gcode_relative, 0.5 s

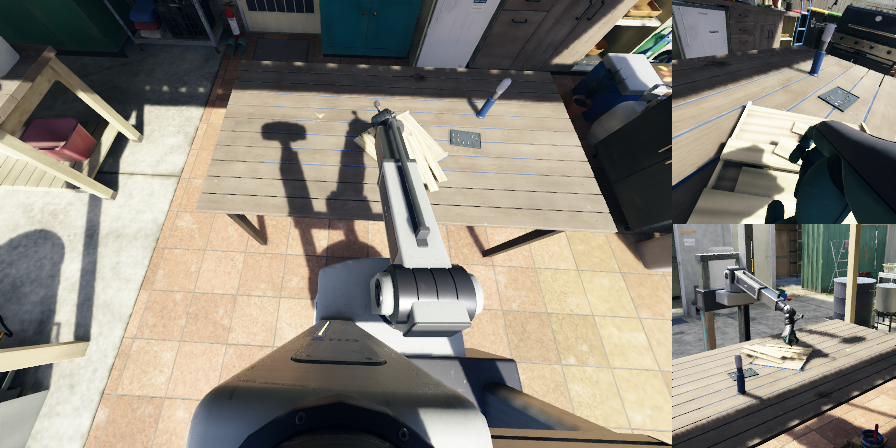R 796 -43 65, 38 19 -90, 30 -95 -8, 25, tips 16 18 106, 16 79 105, 6 36 87, -9 32 79, -18 32 70. Base. Camera 10 173 884, 36 1 -93, 3 -100 0

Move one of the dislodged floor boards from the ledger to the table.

G91 G1 X23.7 Y-68.7 Z-11.2 A1.8 B-5.9 C-4.1 S24.7
